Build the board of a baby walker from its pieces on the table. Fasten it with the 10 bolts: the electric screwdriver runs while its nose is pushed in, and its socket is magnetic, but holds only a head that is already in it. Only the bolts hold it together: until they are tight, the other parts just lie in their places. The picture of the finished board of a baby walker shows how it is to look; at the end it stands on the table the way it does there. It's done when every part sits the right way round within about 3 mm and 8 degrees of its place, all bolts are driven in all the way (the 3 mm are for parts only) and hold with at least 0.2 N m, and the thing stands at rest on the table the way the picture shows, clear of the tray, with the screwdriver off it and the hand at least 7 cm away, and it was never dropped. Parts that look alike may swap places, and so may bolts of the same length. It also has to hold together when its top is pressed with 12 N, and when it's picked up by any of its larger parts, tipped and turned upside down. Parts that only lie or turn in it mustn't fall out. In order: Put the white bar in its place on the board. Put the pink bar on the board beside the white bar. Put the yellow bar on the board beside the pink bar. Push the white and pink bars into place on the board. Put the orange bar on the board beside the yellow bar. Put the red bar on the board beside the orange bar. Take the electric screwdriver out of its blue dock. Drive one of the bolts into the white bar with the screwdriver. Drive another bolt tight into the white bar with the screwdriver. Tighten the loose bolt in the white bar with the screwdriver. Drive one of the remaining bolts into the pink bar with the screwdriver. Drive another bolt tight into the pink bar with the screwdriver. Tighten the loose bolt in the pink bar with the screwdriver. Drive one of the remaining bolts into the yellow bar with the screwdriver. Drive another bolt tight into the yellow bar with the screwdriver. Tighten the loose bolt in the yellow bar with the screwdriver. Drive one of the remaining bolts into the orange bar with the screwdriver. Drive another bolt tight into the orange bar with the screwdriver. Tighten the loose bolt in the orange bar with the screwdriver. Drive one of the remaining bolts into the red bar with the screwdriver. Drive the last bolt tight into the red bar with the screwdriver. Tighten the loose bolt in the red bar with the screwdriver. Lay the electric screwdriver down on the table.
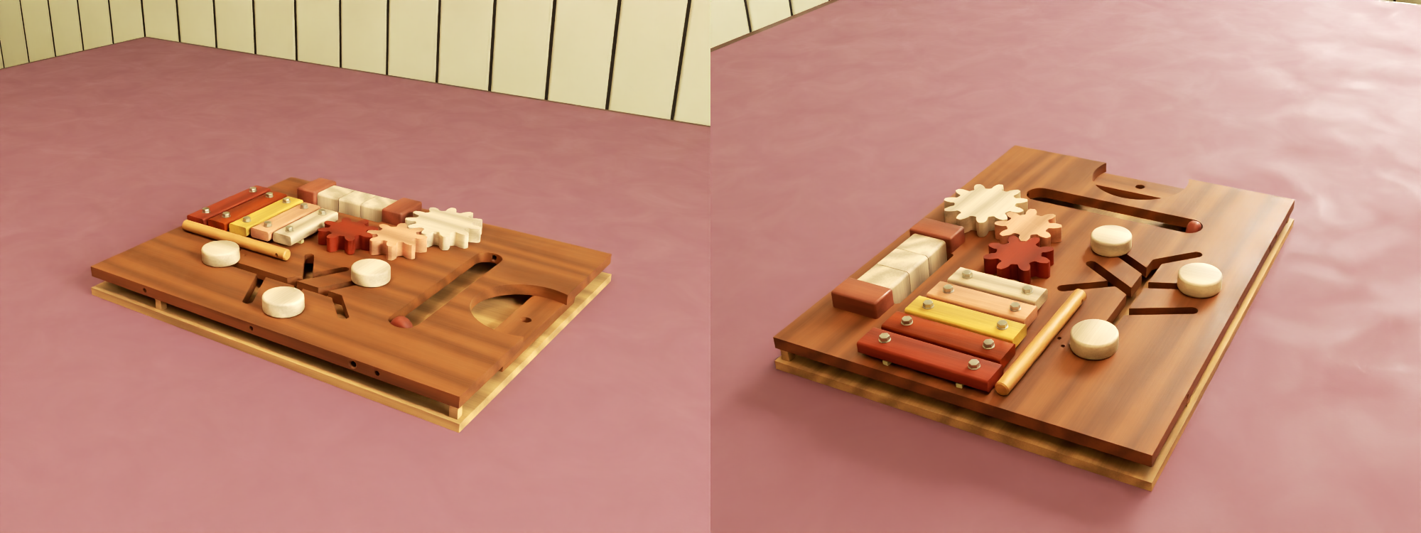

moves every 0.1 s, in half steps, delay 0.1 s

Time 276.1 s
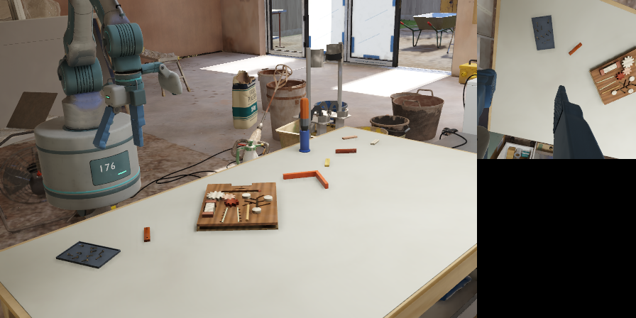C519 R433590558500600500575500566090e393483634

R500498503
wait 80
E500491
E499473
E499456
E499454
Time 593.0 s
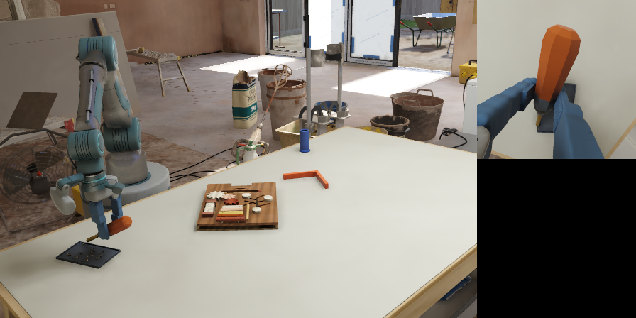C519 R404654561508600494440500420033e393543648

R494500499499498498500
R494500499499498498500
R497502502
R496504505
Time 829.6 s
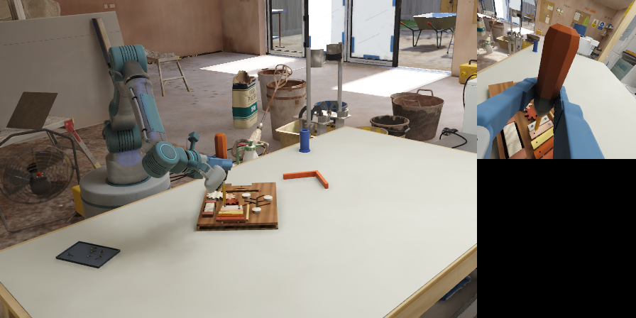C519 R488626614568533566570500428033e415550644

hold
hold
hold
hold
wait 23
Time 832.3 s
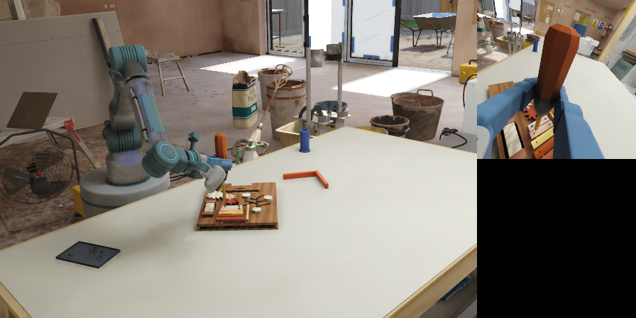C519 R488626614568533566570500428033e415550644

hold
R499498501
hold
R496500501
R496500501
R496500501
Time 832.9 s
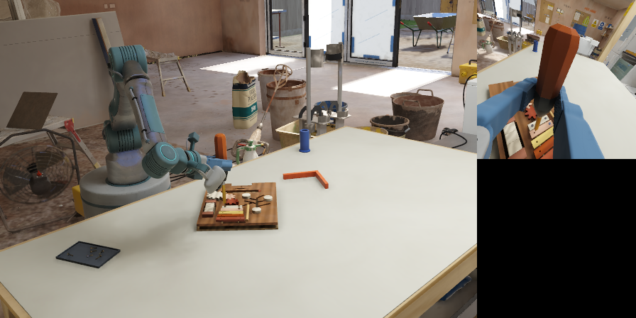C519 R488626614568533566570500428033e415551644

R497502500
R499502501
hold
R499498504
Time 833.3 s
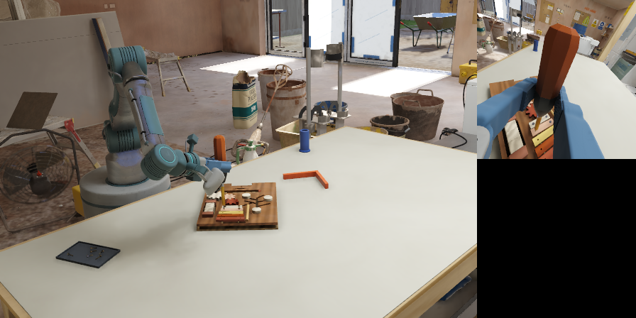C519 R487627613568533566570500428033e415551643

hold
R500498503
R500500503
hold
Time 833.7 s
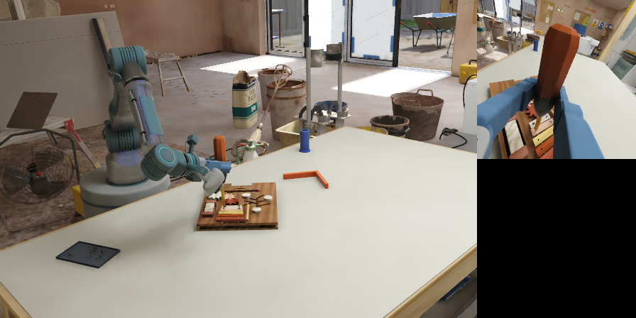C519 R487628613568533566570500428033e415551643

R500498503
R499498501
R500500500
R500500500
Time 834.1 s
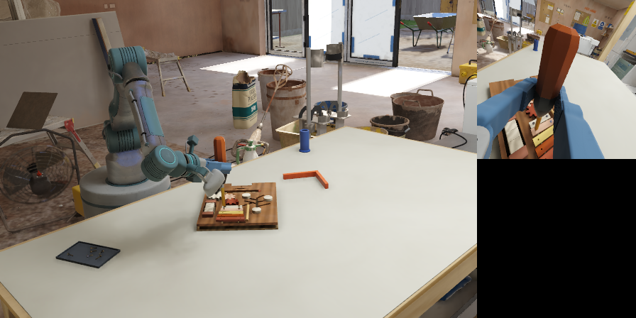C519 R487628613568533566570500428033e415551643

R499500501
R499500501
R499500501
hold
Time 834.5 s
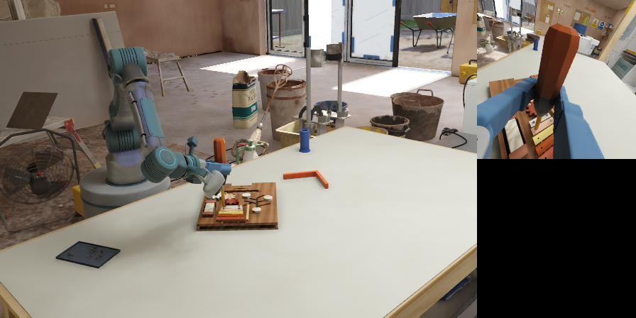C519 R487629613568533566570500428033e415552642

R500498503
R500498503
R500500503
hold
